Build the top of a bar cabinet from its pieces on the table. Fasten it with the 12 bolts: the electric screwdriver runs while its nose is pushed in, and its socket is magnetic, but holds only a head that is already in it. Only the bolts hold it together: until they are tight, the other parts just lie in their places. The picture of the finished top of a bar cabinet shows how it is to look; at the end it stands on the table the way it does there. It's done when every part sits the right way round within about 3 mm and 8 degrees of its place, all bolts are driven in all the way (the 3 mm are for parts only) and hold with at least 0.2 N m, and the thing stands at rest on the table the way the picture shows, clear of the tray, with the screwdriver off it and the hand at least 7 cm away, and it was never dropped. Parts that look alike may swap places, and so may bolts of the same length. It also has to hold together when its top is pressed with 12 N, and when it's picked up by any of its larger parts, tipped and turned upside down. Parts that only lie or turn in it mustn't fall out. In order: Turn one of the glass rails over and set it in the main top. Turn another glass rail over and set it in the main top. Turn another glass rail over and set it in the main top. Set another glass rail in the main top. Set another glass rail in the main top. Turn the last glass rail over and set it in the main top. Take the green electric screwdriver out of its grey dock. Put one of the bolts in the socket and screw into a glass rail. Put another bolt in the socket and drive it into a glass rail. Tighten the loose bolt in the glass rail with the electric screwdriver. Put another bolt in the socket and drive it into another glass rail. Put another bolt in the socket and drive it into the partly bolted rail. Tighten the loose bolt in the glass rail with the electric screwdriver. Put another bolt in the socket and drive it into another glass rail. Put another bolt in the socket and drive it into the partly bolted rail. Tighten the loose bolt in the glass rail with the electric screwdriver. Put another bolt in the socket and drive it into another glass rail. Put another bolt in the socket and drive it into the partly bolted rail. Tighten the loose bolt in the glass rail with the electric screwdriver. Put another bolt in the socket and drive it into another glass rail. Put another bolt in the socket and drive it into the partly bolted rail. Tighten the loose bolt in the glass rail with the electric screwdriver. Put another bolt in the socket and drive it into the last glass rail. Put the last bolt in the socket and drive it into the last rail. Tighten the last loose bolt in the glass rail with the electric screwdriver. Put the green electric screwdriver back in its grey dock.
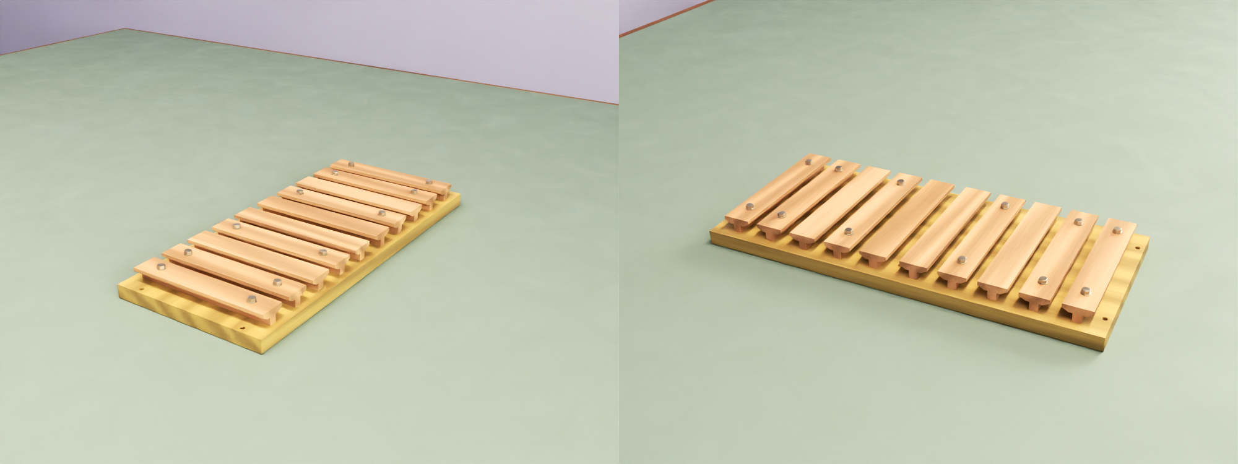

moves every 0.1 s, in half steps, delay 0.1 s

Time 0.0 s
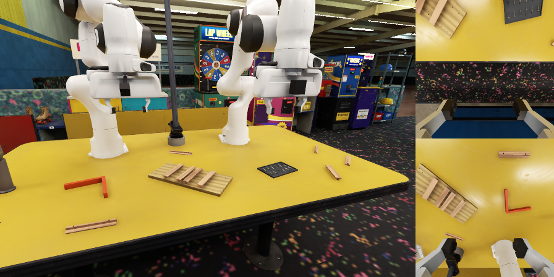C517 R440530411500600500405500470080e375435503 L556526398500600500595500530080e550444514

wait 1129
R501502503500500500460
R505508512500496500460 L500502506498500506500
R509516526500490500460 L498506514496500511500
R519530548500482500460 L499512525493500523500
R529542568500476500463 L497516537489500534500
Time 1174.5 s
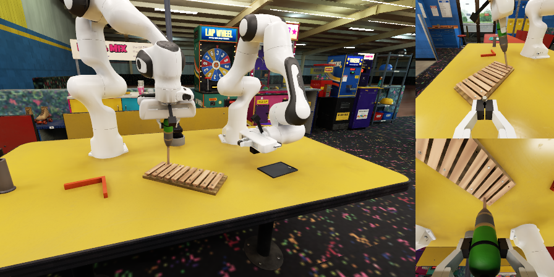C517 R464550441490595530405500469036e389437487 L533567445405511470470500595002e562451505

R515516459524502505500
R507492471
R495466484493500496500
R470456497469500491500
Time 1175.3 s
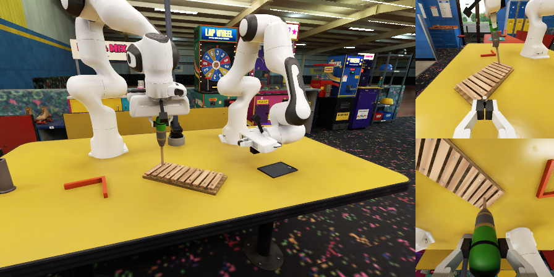C517 R457545432494598519405500470036e382435492 L533567445405511470470500595002e562451505

R475498505481500494500
R491504503492500500500
L500500500
R500498500
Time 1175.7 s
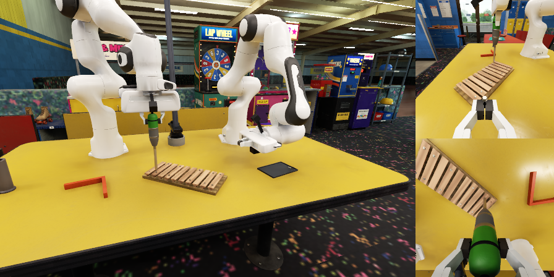C517 R451544434500600501405500470036e372435500 L533567445405511470470500595002e562451505

hold
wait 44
R500500500
R499506504
R498510506
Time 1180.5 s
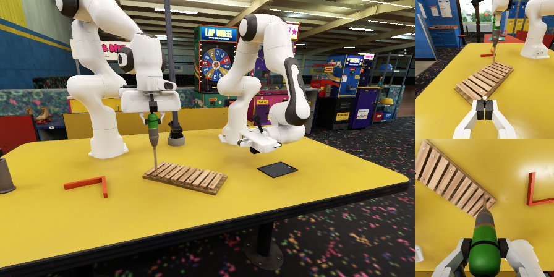C517 R451544434500600500405500470036e373435500 L533567445405511470470500595002e562451505

R499512504
R497510501
hold
R500498500
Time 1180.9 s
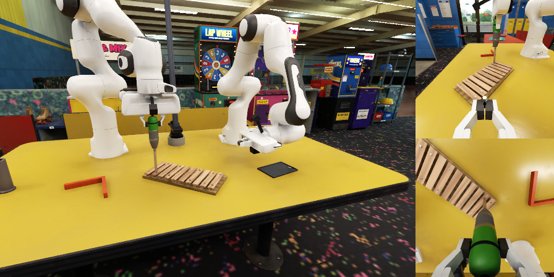C517 R451547434499600500405500470036e373435500 L533567445405511470470500595002e562451505

hold
hold
hold
hold
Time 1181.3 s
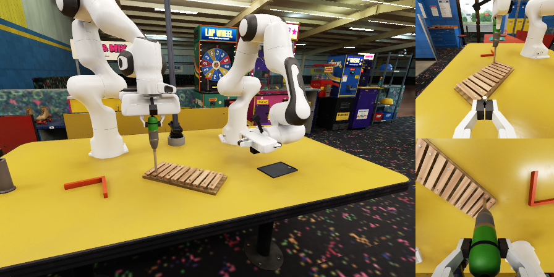C517 R451547434499600500405500470036e373435500 L533567445405511470470500595002e562451505

hold
hold
hold
hold
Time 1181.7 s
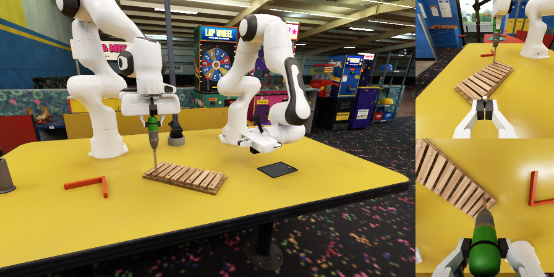C517 R451547434499600500405500470036e373435500 L533567445405511470470500595002e562451505

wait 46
R500500500
R500504500
R500506500
R498510499
R497510501
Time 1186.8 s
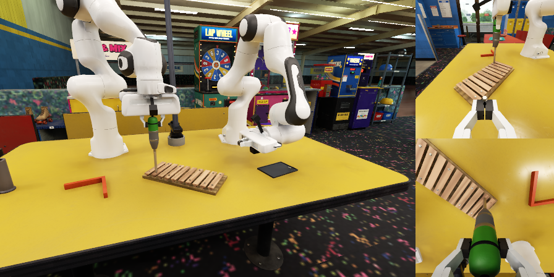C517 R451547434499600501405500470036e374435499 L533567445405511470470500595002e562451505

R497510501
hold
hold
hold
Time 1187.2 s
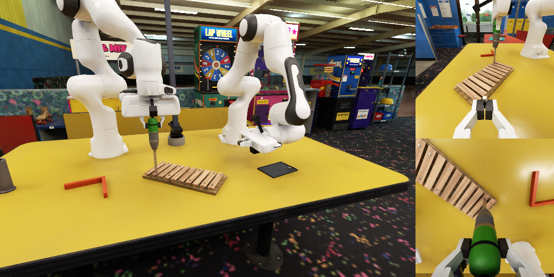C517 R451548434500600501405500470036e374435499 L533567445405511470470500595002e562451505

hold
hold
R498508499
R500506500
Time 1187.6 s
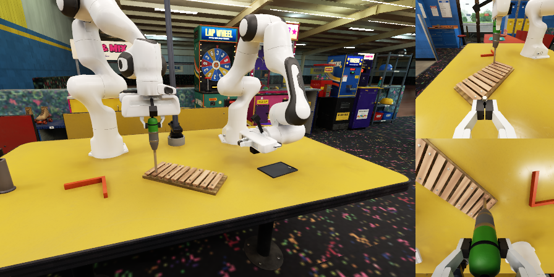C517 R451548434500600501405500470036e374435499 L533567445405511470470500595002e562451505

hold
R499506502
hold
hold
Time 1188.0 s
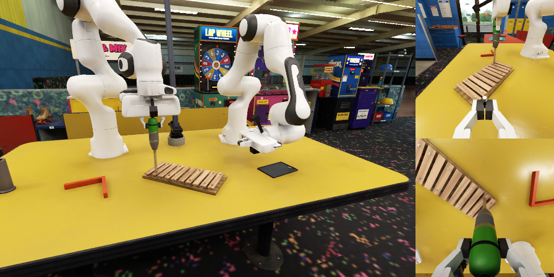C517 R451548434500600501405500470036e374435499 L533567445405511470470500595002e562451505

R498506499
R498508499
R500508500
hold
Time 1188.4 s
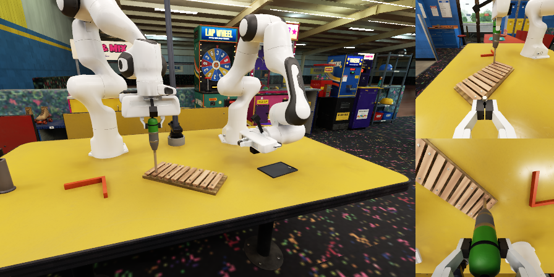C517 R451548434500600501405500469036e374435499 L533567445405511470470500595002e562451505

hold
R500506500
hold
hold
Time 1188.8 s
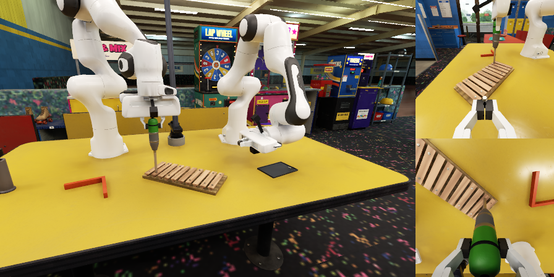C517 R451548434499600501405499469036e375435499 L533567445405511470470500595002e562451505

R499508502
hold
R497506501
hold
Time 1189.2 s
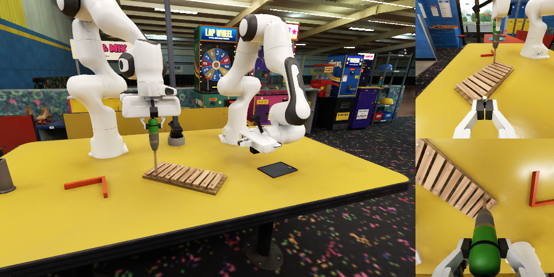C517 R451549434499600501405499470036e375435499 L533567445405511470470500595002e562451505

hold
hold
hold
hold
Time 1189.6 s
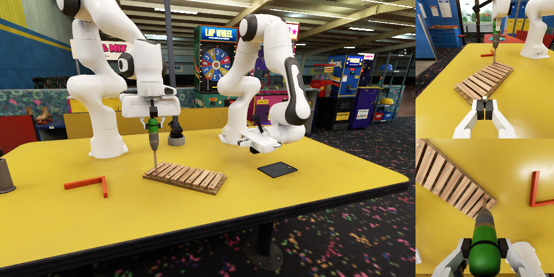C517 R451548434499600501405500470036e375435499 L533567445405511470470500595002e562451505

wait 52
R497504501
R497498501
R501496496504500501500
R505498485510500503500
R508498473515500505500
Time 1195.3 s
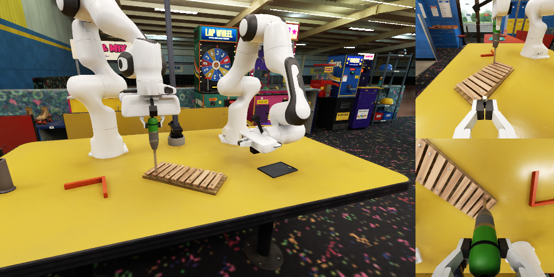C517 R451548434499600501405500469036e374435499 L533567445405511470470500595002e562451505

R511502466519500506500
R512504460523500507500
R514506454525500508500
R513510452527502508500
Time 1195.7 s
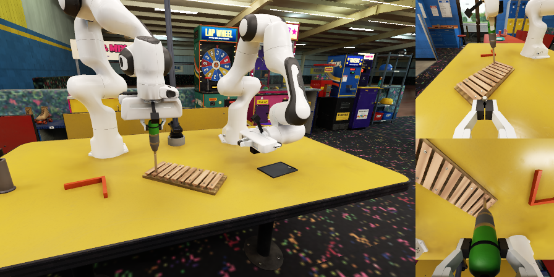C517 R454548426494598520405500469036e386436486 L533567445405511470470500595002e562451505

R515512452527502508500
R515514452527500506500
R517516453527500508500
R518504464523500507500
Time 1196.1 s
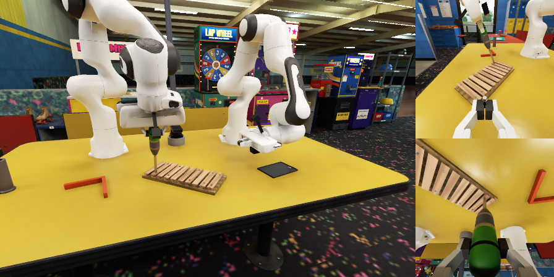C517 R456551417488592537405500469036e395440476 L533567445405511470470500595002e562451505

R520474481
R533448502496500499500
R554442521487500496500
R570444532483500495500
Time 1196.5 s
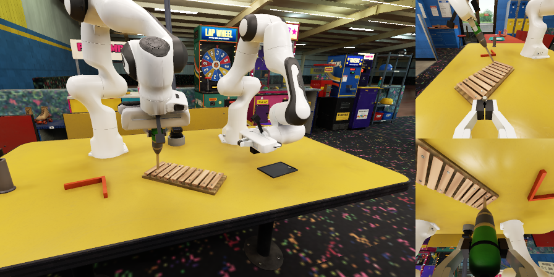C517 R461547413486588545405500470036e400444470 L533567445405511470470500595002e562451505

R579442535483500495500
R583440536483500493500
R584444539483498493500
R585444537481500492500
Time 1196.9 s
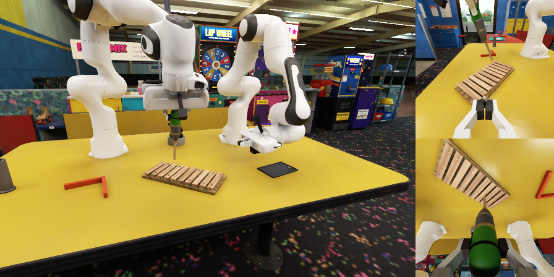C517 R477535420489594533405500470036e399441477 L533567445405511470470500595002e562451505

R585442537481500494500
R583440536481500494500
R585440537481498492500
R583442536481500492500
